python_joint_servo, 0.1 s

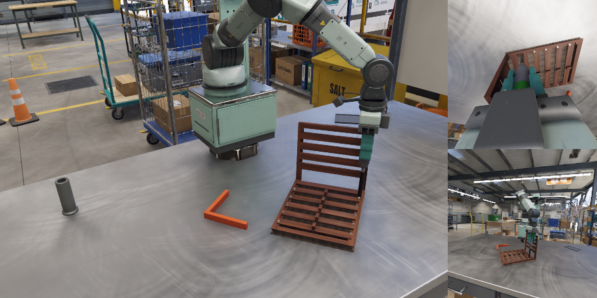R joints 6 53 38 92 -44 50 11, 513 127 166, 3 -4 -100, 62 -78 5, 30. Camera 1164 -625 656, -80 40 -44, 47 88 -6
arm.servo_j([0.113, 0.918, 0.659, 1.611, -0.762, 0.870, 0.200])
arm.gripper.move(0.030)

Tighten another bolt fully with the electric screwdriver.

arm.servo_j([0.145, 0.921, 0.675, 1.613, -0.749, 0.858, 0.170])
arm.gripper.move(0.000)
